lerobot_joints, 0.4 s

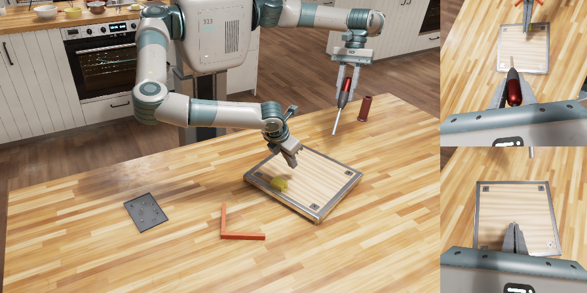R joints 77 23 -90 90 -85 61 -38, 607 43 102, -9 48 -88, 98 18 0, 2. L joints 70 67 -58 128 -95 84 1, 530 292 262, 29 -26 -92, -83 -54 -11, 32. Torso joints 703. Camera 1320 -554 820, -74 34 -58, 42 91 0
{"right_j1.pos": 76.8, "right_j2.pos": 23.1, "right_j3.pos": -89.6, "right_j4.pos": 89.8, "right_j5.pos": -84.6, "right_j6.pos": 61.4, "right_j7.pos": -38.3, "right_grip.pos": 1, "left_j1.pos": 70.2, "left_j2.pos": 66.8, "left_j3.pos": -57.6, "left_j4.pos": 128.4, "left_j5.pos": -94.5, "left_j6.pos": 83.7, "left_j7.pos": 1.0, "left_grip.pos": 25, "t1.pos": 703.2}

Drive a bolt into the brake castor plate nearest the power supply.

{"right_j1.pos": 77.1, "right_j2.pos": 22.3, "right_j3.pos": -89.5, "right_j4.pos": 89.7, "right_j5.pos": -84.7, "right_j6.pos": 61.2, "right_j7.pos": -37.5, "right_grip.pos": 0, "left_j1.pos": 74.3, "left_j2.pos": 53.8, "left_j3.pos": -63.0, "left_j4.pos": 125.7, "left_j5.pos": -102.1, "left_j6.pos": 85.4, "left_j7.pos": -36.4, "left_grip.pos": 17, "t1.pos": 703.2}
